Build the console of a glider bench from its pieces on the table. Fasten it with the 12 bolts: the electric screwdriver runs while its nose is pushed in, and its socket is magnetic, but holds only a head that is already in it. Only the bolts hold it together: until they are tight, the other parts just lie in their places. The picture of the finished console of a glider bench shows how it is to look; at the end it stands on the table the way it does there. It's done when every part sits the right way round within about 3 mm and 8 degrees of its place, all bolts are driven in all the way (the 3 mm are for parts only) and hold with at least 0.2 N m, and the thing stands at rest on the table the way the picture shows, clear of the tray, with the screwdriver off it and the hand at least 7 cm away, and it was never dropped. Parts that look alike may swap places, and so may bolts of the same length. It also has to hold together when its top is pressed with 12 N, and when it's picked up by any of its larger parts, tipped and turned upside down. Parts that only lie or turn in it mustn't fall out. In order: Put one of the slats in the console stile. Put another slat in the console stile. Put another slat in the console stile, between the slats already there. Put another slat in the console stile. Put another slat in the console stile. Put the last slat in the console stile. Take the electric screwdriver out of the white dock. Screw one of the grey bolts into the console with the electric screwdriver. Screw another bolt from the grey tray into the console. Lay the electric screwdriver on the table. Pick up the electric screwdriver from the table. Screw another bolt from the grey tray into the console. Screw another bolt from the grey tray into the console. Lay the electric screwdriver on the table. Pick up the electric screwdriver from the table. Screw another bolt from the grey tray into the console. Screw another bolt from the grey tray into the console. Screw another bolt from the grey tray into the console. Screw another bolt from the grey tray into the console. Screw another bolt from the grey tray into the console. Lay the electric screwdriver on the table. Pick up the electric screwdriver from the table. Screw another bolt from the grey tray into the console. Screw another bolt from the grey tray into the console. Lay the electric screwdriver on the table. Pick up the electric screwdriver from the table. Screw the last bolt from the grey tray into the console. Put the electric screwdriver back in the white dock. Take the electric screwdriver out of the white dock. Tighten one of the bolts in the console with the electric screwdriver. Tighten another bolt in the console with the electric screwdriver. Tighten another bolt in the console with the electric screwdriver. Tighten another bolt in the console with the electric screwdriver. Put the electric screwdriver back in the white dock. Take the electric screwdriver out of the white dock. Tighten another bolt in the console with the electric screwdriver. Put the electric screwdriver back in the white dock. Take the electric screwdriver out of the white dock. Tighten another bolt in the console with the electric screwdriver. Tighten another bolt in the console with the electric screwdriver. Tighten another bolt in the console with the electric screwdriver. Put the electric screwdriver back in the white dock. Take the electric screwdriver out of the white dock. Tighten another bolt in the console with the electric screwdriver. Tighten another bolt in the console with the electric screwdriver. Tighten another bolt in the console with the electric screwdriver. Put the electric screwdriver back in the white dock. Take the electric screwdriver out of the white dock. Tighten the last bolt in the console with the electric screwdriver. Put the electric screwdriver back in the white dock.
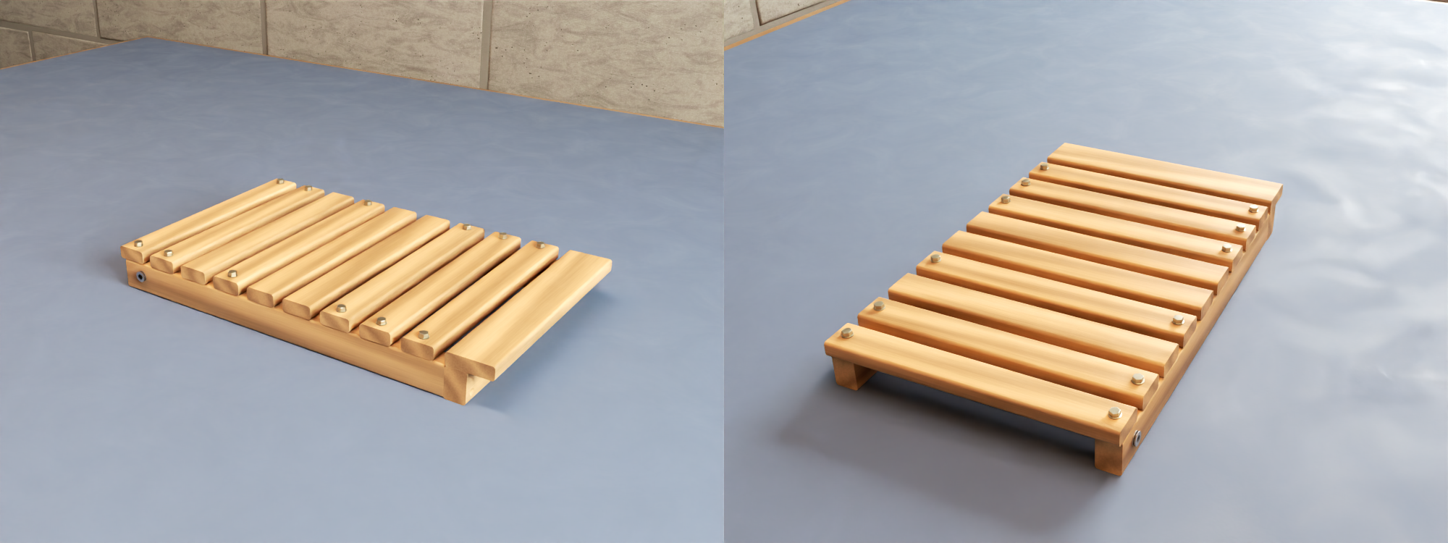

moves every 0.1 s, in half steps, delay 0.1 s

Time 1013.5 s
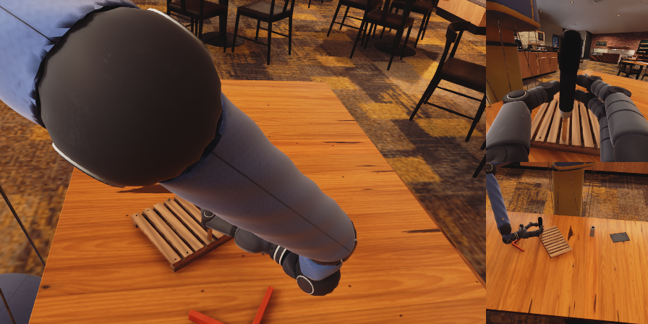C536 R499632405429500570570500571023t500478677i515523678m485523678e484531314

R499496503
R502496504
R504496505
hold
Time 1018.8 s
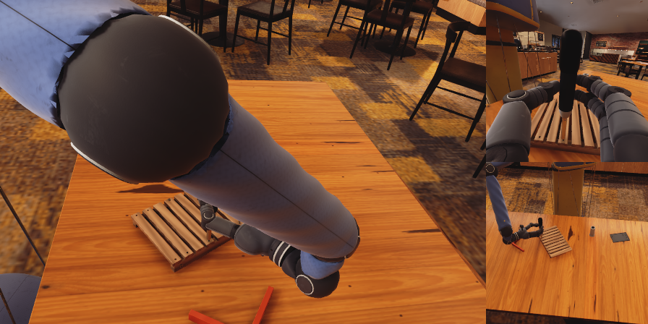C536 R500633405429500570570500571023t500478677i515523678m485523677e485533318

hold
hold
hold
R496498502
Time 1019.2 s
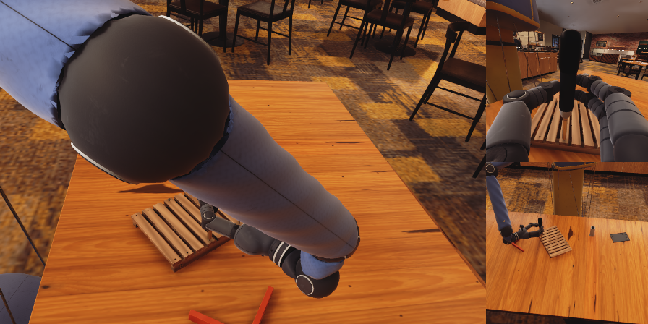C536 R500633405429500570570500571023t500478677i515523678m485523677e485533318

R496494502
R496492500
R496492500
hold
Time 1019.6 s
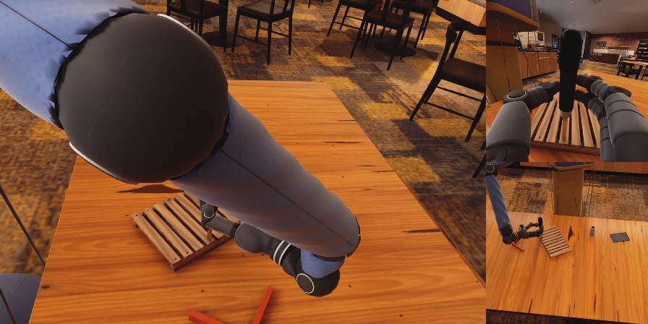C536 R500632405429500570570500571023t500478677i515523678m485523677e485532317

hold
hold
hold
hold
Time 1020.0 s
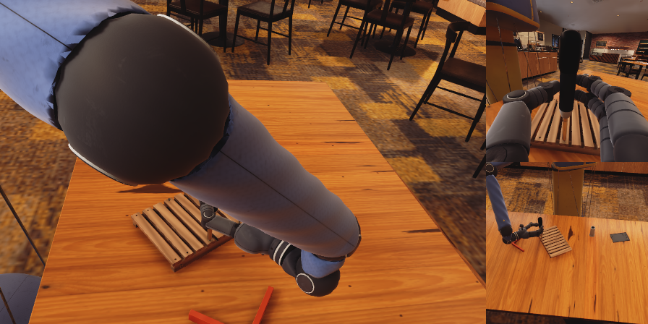C536 R500632405429500570570500571023t500478677i515523678m485523677e485532317

hold
R501496502
R506496504
R507496506m500483494
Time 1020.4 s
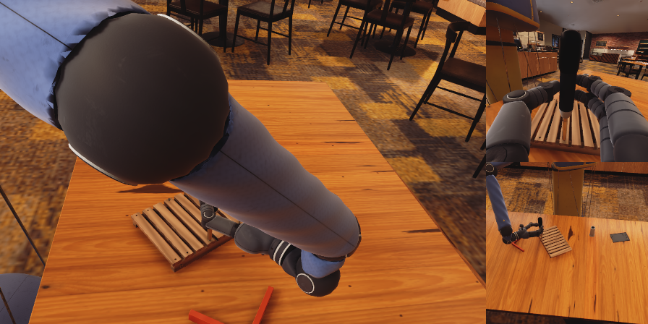C536 R500632405429500570570500571023t500478677i515523678m485523677e485532318

hold
R492498497t500523490
R483498490
R482496488i500481493
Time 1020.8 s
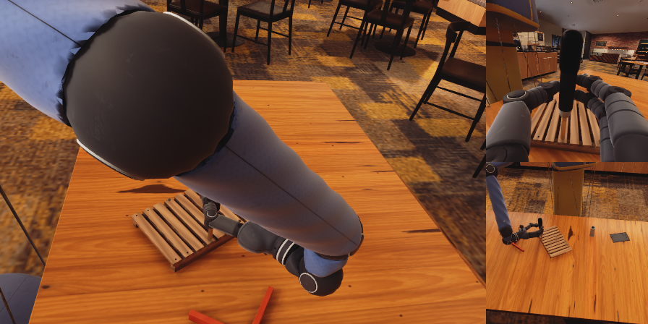C536 R500632405429500570570500571023t500478677i515523678m485523678e485532317

hold
R500498504t500522491m500481493
R509498516
R509496516
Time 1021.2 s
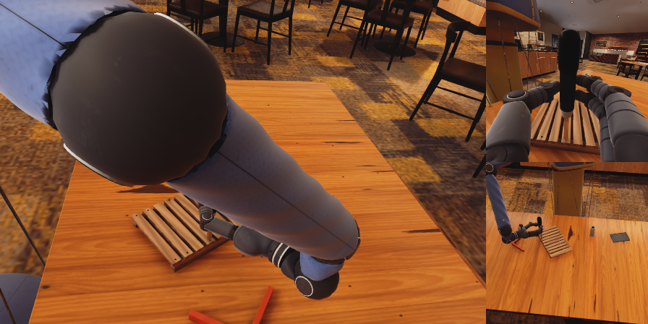C536 R500632405429500570570499571023t500478676i515523678m485524678e485532317

Rm500483494
R492496497
R483496490
R483496490
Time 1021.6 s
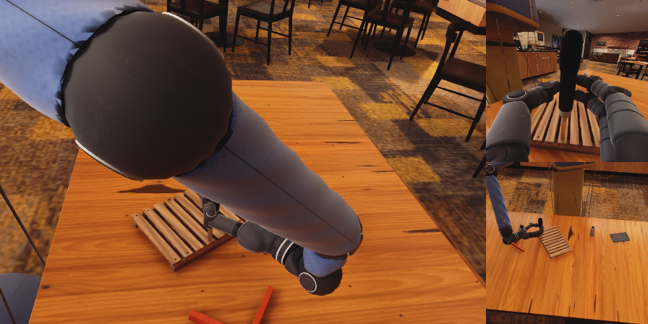C536 R500632406429500570570500571023t500478677i515523678m485523677e485532318

R490496496m500482494
R501496506
R509496516
R509496516
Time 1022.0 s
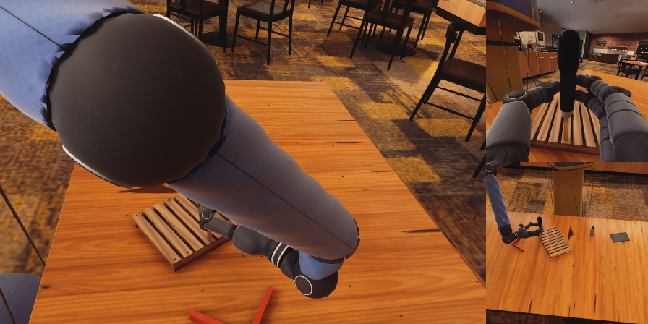C536 R499632405429500570570499571023t500478676i515523678m485524678e485532316

hold
R492496497
R482496488
R483496490m500483494
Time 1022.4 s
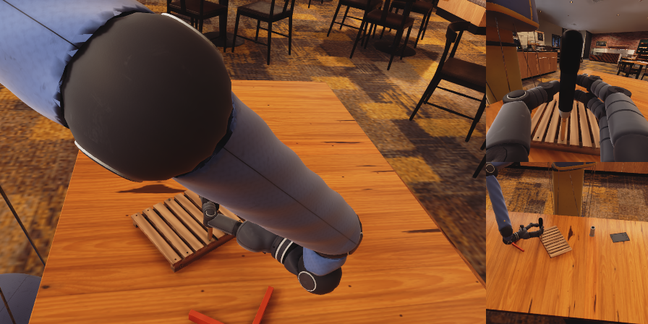C536 R500632406429500570570500571023t500478677i515523678m485523678e485532318

R490496496
R499496507
R509496516
R509496516
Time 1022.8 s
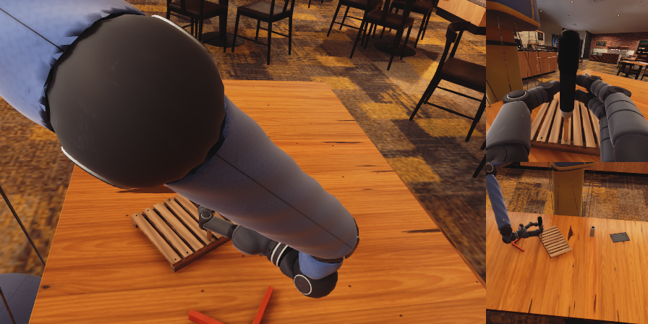C536 R499632405429500570570499571023t500478677i515523678m485524678e484532316

hold
R492496497
R483496490
R481496491
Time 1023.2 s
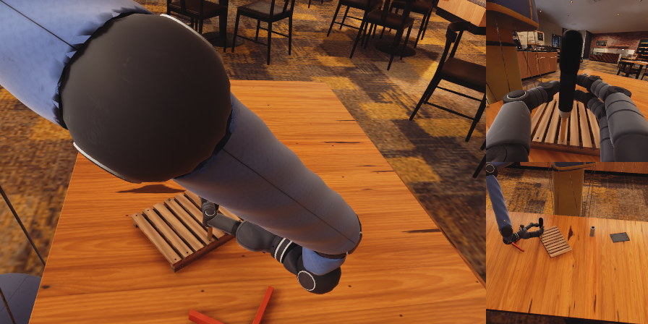C536 R499632406429500570570500571023t500478677i515523678m485523678e485532316

hold
R499496503
R506496504
R506496504
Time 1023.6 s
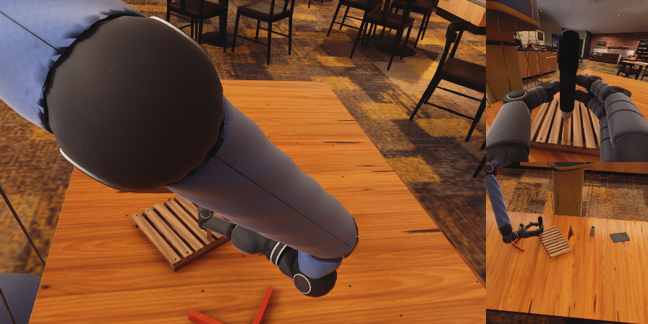C536 R499632405429500570570499571023t500478677i515523678m485524678e485532316

hold
hold
hold
hold
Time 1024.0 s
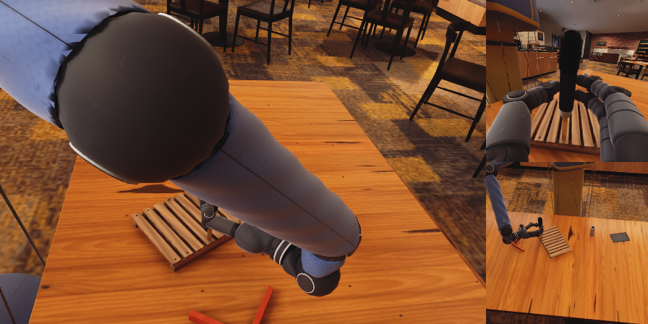C536 R500632405429500570570500571023t500478677i515523678m485523678e485532317

Re512502528
R496498502
R497504503
R496506502
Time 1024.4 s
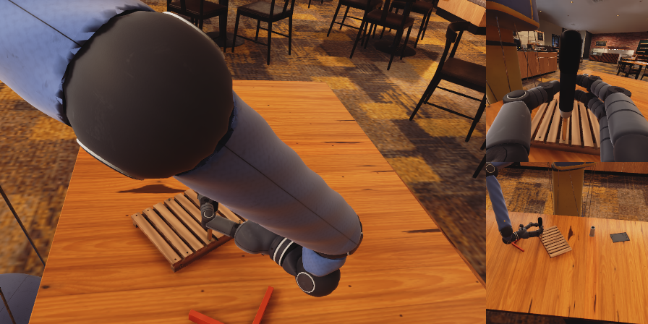C536 R500633405429500570570500571023t500478677i515523678m485523678e486533319

R496504502
R496502502
hold
hold
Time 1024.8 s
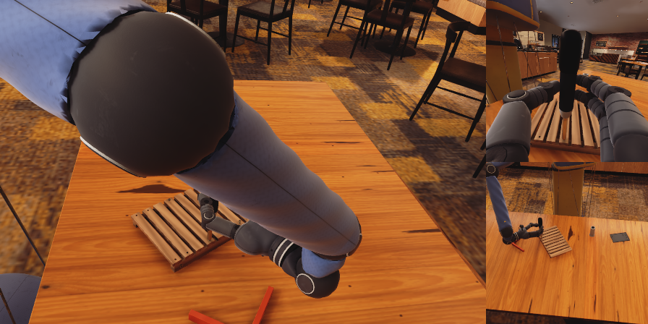C536 R500633405429500570570500571023t500478677i515523678m485523678e486533320

hold
hold
hold
hold
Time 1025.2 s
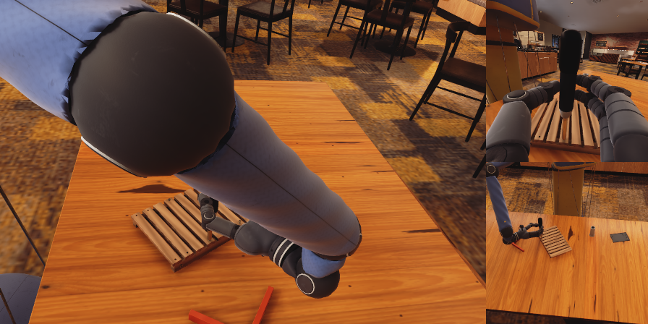C536 R500633405429500570570500571023t500478677i515523678m485523678e486533320

hold
hold
hold
hold
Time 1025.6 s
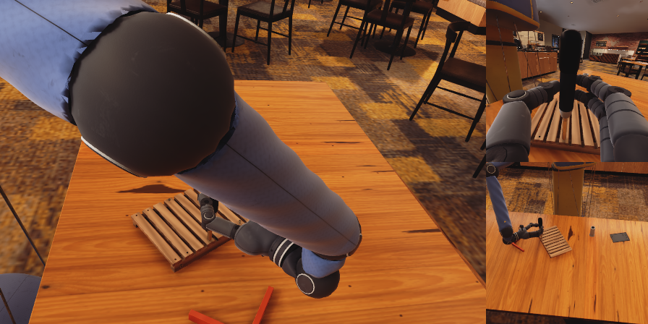C536 R500633405429500570570500571023t500478677i515523678m485523678e486533320

hold
hold
hold
hold
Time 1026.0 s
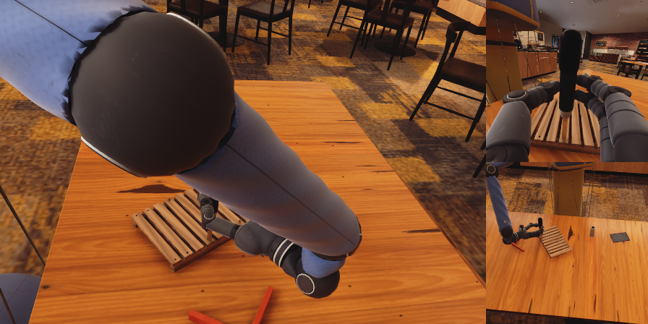C536 R500633405429500570570500571023t500478677i515523678m485523678e486533320

hold
hold
R493500503499500498500
R489496509495500493500
R484494513489500489500
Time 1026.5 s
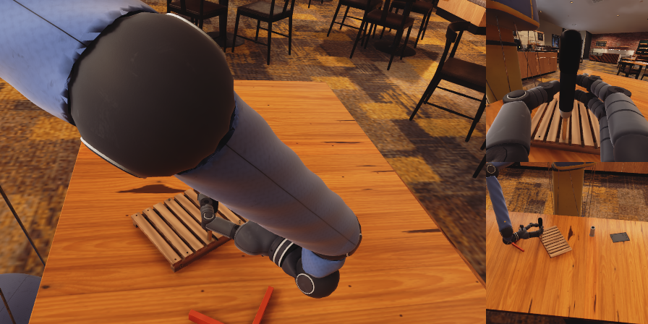C536 R499633406429501570570500571023t500478677i515523678m485523678e485533318

R480494515486500487500
R478496516487500486500
R481498517487500486500
R482498519486500487500
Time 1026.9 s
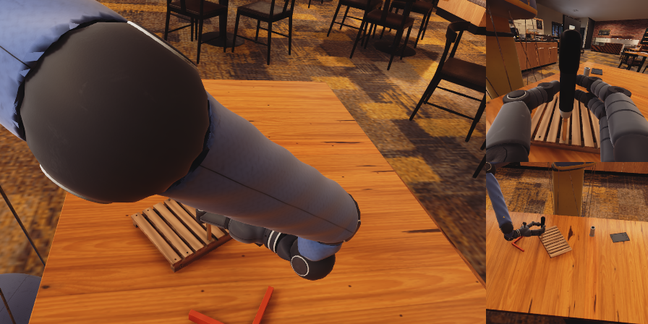C536 R496633408429512570570500571023t500478677i515523678m485523678e481533311

R481498517485500485500
R479498518487502484500
R481498517487502486500
R480500515487500486500
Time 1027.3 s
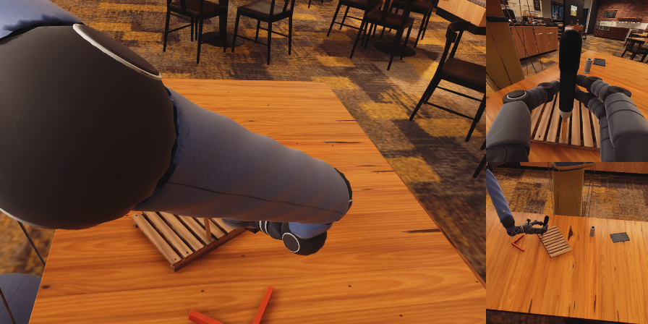C536 R492634413432529567570500571023t500478677i515523678m485523678e475531302

R483498516487500486500
R483496516487500486500
R483488516488500488500
R486482513489502489500
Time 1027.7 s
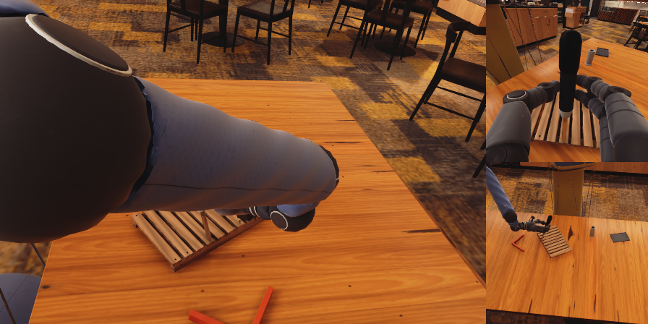C536 R489635416435542563570500571023t500478677i515523678m485523678e473528298

hold
hold
hold
hold
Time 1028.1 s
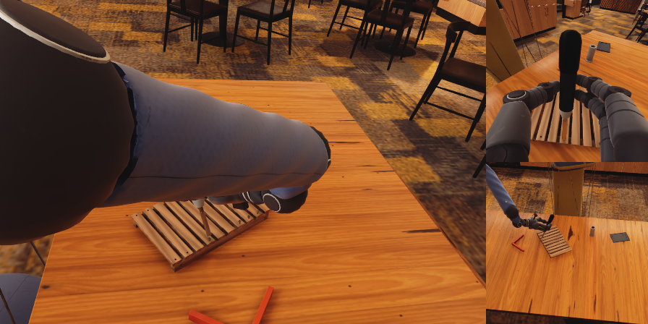C536 R488633417438547562571500571023t500478677i515523678m485523678e472527297

hold
hold
hold
hold
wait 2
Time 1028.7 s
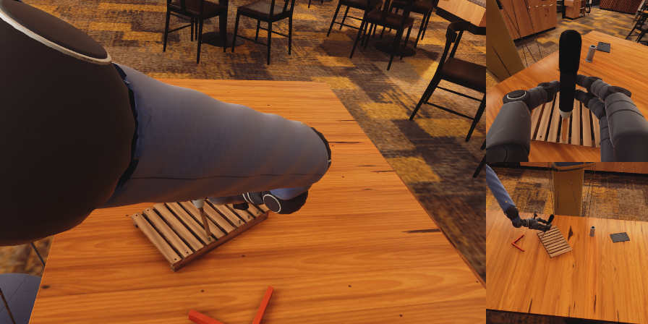C536 R488633417437547562571500571023t500478677i515523678m485523678e472527297

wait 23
R496492502
R494474502
R489456509501498497500
R470450537502492488500e504480500
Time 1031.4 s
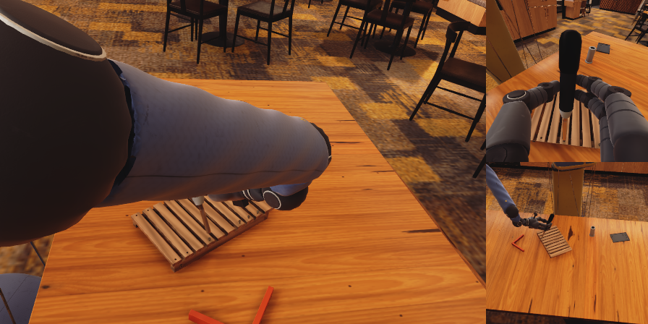C536 R487629418437547562570499571023t500478677i515523678m485523678e471525295

R449452565500486480500
R439456582500484478500
R436464586500482478500
R434474585501480478500
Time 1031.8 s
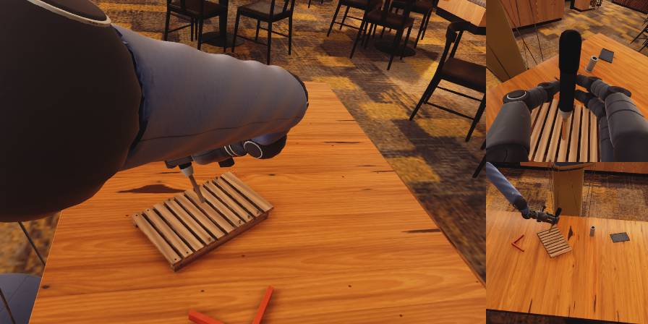C536 R475621434439557555560489579023t500478677i515523678m485523678e475523299

R434486585501480478500e536508550
R436498584500480478500
R436504586500480478500
R436508584500480480500e543520580
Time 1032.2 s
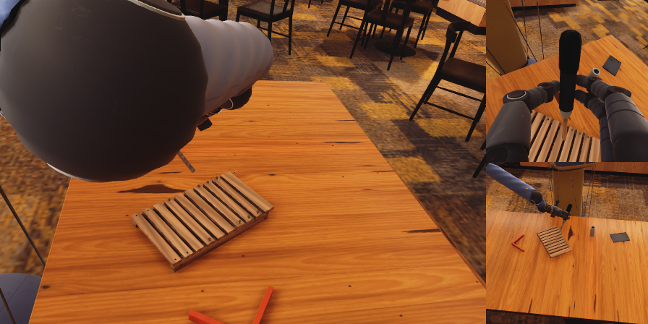C536 R461621452441567545545480587023t500478677i515523678m485523678e484527313

R438510583500480480500
R438510583498480481500
R437510581499478483500e540518605
R438508579499478483500
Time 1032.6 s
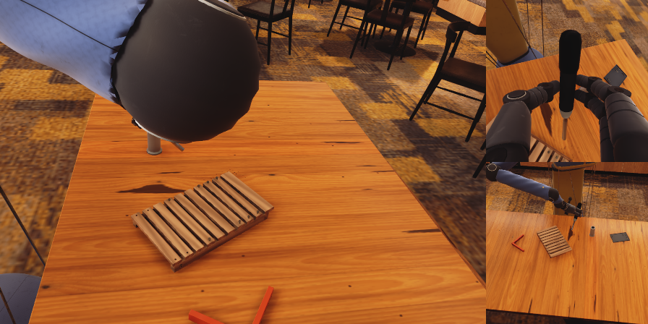C536 R449624468444574537529476593023t500478677i515523678m485523678e491531329

R441508577499478483500
R443508574498478486500
R443506576498478486500e524508622
R443506574498478486500
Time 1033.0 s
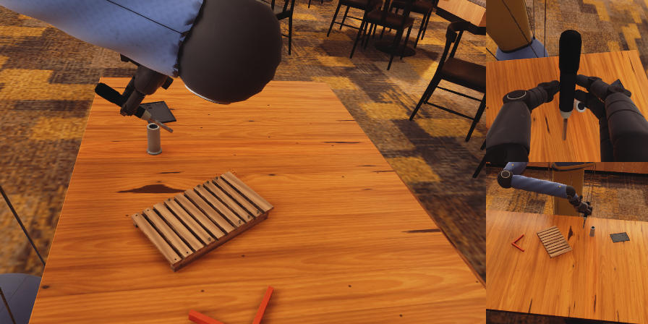C536 R436627487448582525508475597023t500478677i515523678m485523678e500535362

R443506574497478488500e514502629
R444506572497478488500
R447504575497478488500
R444504574497478488500e493494631
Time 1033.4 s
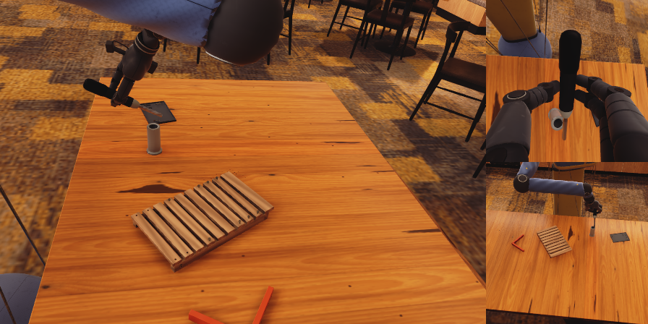C536 R425629501451586516491477597023t500478677i515523678m485523678e502536384

R444506572498478490500
R445512571496478491500
R450526567496480491500e472502623
R456552556497484493500
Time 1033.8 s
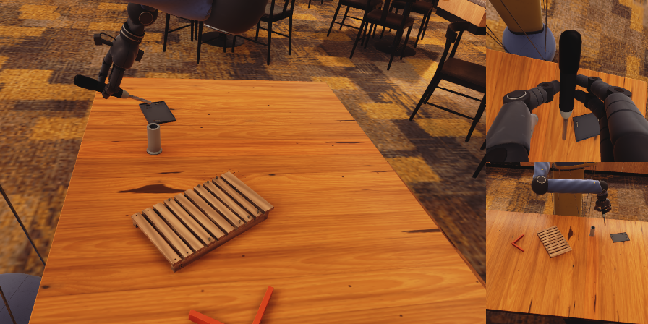C536 R413634519456590504471481594023t500478677i515523678m485523678e497535420

R465574541498486494500
R473582529498490496500e469540555
R481578521501494497500
R495558513501496497500
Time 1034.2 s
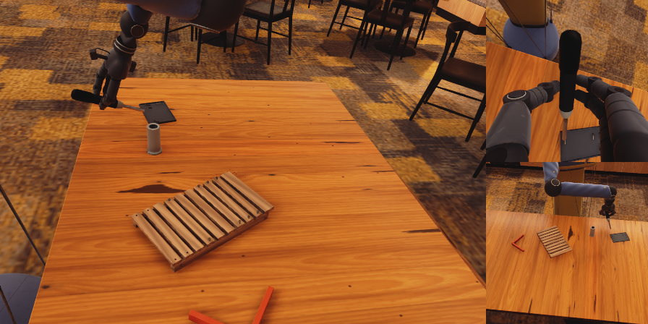C536 R407652526458591499463484592023t500478677i515523678m485523678e489544434

R504536509
R504516505
hold
hold
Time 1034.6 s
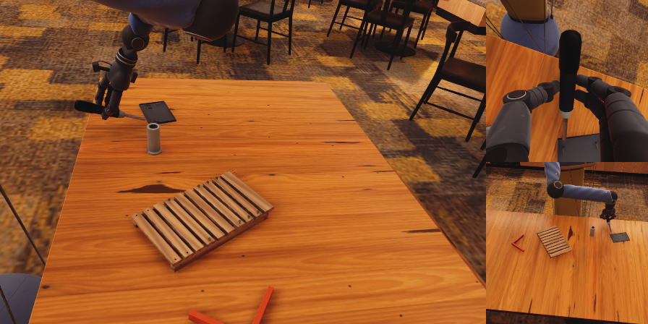C536 R408657527458591499462484591023t500478677i515523678m485523678e488546436

hold
hold
hold
hold
R498496501
hold
hold
hold
hold
hold
Rm500482493
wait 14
R501496502
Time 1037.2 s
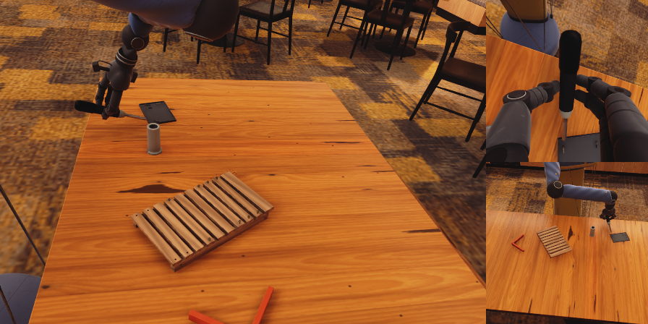C536 R408657527459591499462484591023t500478677i515523678m485523678e488546435

R511498506
R522500510
R523504512
R518508512
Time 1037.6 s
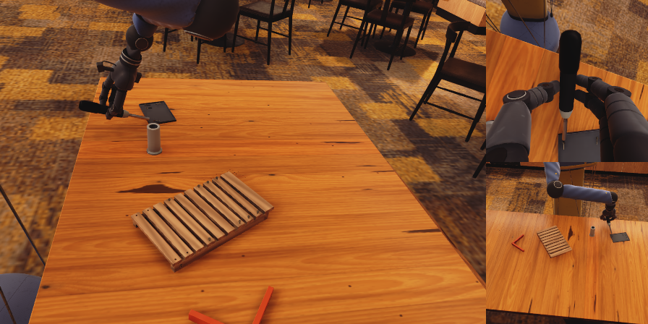C536 R412658529458591499463484591023t500478677i515523678m485523678e488546436

hold
R501498502
hold
hold
hold
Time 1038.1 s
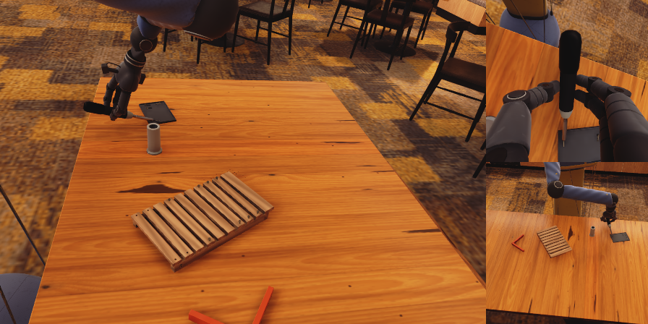C536 R413659530459591499462484591023t500478677i515523678m485523678e488546436

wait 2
R501496502
R509496505e502490506
R515496509
R517496510
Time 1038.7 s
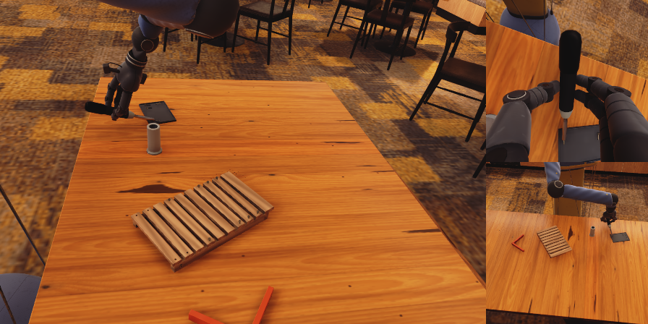C536 R415659530459591499462484591023t500478677i515523678m485523678e488545436

R517498510
R518498512
R518496512
R517496510
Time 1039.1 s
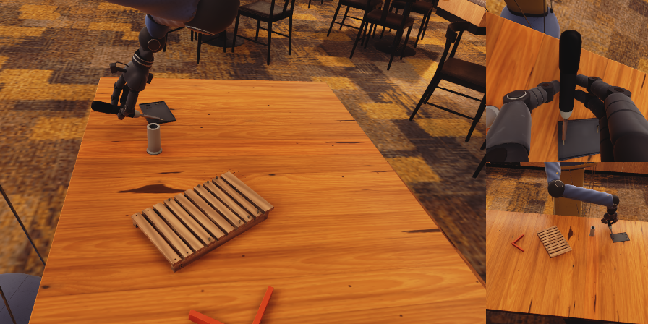C536 R420659533459591499463484591023t500478677i515523678m485523678e488544437

R517496510
R517496510
R519496509
R517496510
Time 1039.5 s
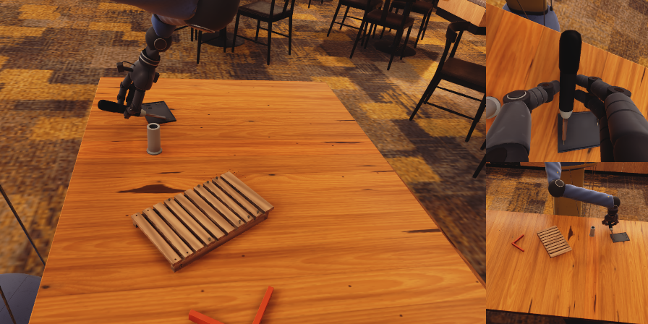C536 R423659535459591499463484591023t500478677i515523678m485523678e488543438

R507494506
R488490497
R473486488
R472486486
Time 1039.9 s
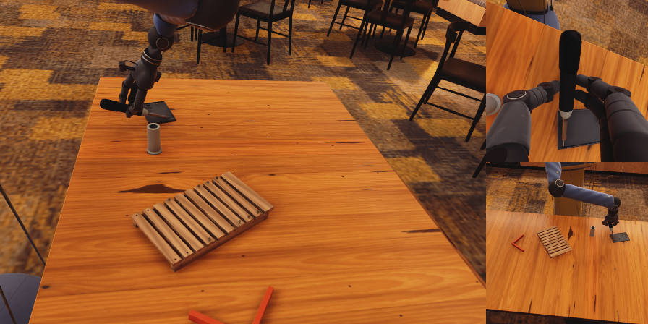C536 R423658535459591499463484591023t500478677i515523678m485523678e488543438

R478488490
R487492495500498500500
hold
hold
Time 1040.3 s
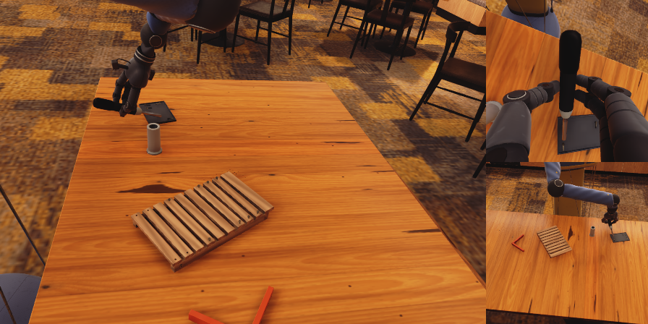C536 R420657533459591499462484591023t500478677i515523678m485523678e488543437

hold
hold
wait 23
R504500505e500494504
R513504510
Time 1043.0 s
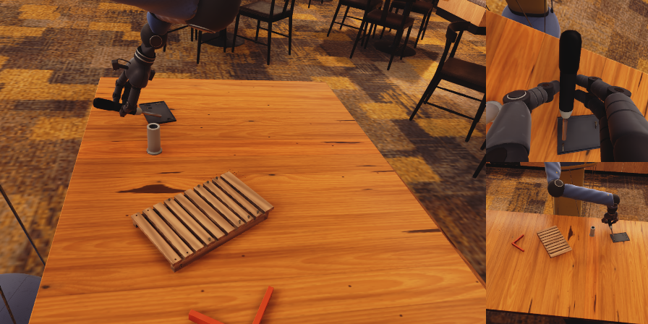C536 R420657533459591499462484591023t500478677i515523678m485523678e488543437

R518506512498500501500
R517508510
R509506507
hold
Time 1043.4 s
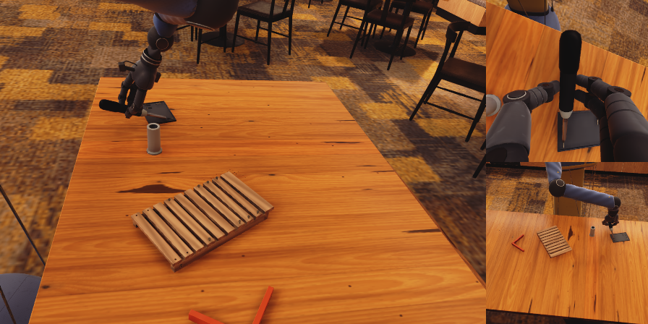C536 R424659535458591498462484591023t500478677i515523678m485523678e488543439

hold
hold
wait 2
R500496500
R503496503
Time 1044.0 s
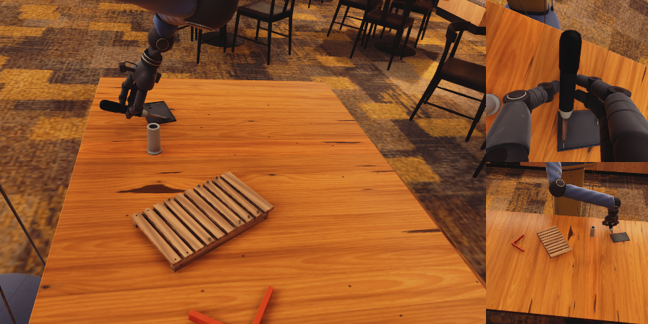C536 R424660535458591498462484591023t500478677i515523678m485523678e488543439

R506496504
R504494505
R504494505
R503498503
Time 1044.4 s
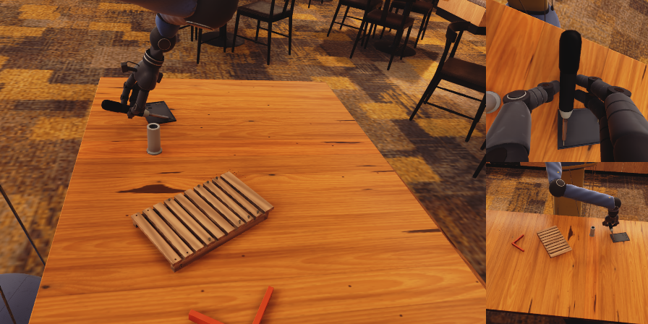C536 R425659536458591498462484591023t500478677i515523678m485523678e488542440

R501502502
R501502502
R501498502
R501496502
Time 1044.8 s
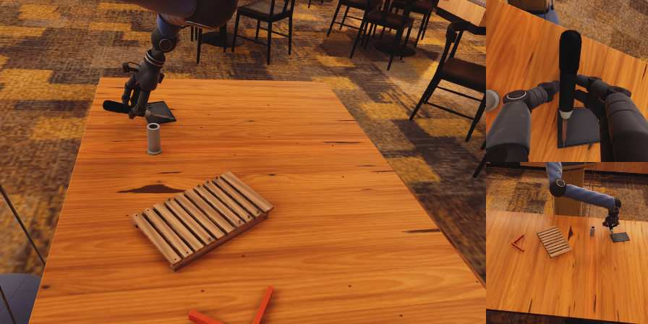C536 R426660536458591498462484591023t500478677i515523678m485523677e487543440

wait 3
Rt500523490
hold
R497496499m500483494
R492494497
